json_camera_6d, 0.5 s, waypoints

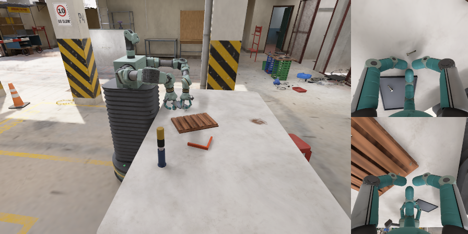R -22 -61 1398, 11 84 53, -55 -39 73, 14, tips 0 -15 132, 13 8 132, -13 8 132. L 80 -73 1621, -5 93 37, -37 32 -87, 11, tips 0 14 132, 11 -7 132, -12 -7 132. Base. Camera 702, 0 -88 -47
{"right": {"position": [-0.022, -0.061, 1.398], "rotation": [-0.826, 0.376, -0.421, -0.553, -0.392, 0.735], "gripper": 0.014, "thumb": [0.000, -0.015, 0.132], "index": [0.013, 0.008, 0.132], "middle": [-0.013, 0.008, 0.132]}, "left": {"position": [0.080, -0.073, 1.621], "rotation": [0.929, 0.176, -0.325, -0.366, 0.324, -0.872], "gripper": 0.011, "thumb": [0.000, 0.014, 0.132], "index": [0.011, -0.007, 0.132], "middle": [-0.012, -0.007, 0.132]}, "base": [0.000, 0.000, 0.000]}

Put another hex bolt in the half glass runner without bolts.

{"right": {"position": [-0.022, -0.061, 1.398], "rotation": [-0.826, 0.376, -0.421, -0.553, -0.392, 0.735], "gripper": 0.014, "thumb": [0.000, -0.015, 0.132], "index": [0.013, 0.007, 0.132], "middle": [-0.013, 0.007, 0.132]}, "left": {"position": [0.086, -0.055, 1.593], "rotation": [0.869, 0.229, -0.439, -0.490, 0.281, -0.825], "gripper": 0.012, "thumb": [0.000, 0.014, 0.132], "index": [0.012, -0.007, 0.132], "middle": [-0.011, -0.007, 0.132]}, "base": [0.000, 0.000, 0.000]}
